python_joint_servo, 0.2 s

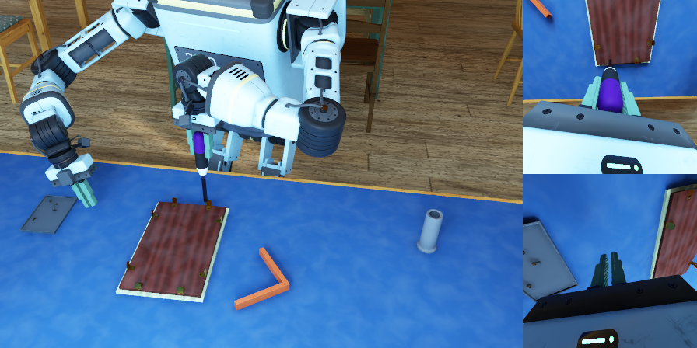R joints 65 47 -62 98 77 -73 21, 465 -205 57, 0 36 -93, -35 87 34, 7. L joints 92 25 -79 126 81 -102 98, 328 66 207, -1 0 -100, 0 -100 0, 32. Torso joints 464. Base. Camera 1200 628 878, -74 -34 -59, -42 91 0
right.servo_j([1.131, 0.818, -1.081, 1.714, 1.336, -1.275, 0.365])
right.gripper.move(0.007)
left.servo_j([1.612, 0.444, -1.377, 2.201, 1.408, -1.775, 1.716])
left.gripper.move(0.032)
torso.move(0.464)
base.move(0.000, 0.000, 0.000)

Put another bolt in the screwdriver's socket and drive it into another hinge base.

right.servo_j([1.180, 0.834, -1.129, 1.687, 1.302, -1.325, -0.037])
right.gripper.move(0.009)
left.servo_j([1.612, 0.444, -1.375, 2.201, 1.410, -1.776, 1.717])
left.gripper.move(0.000)
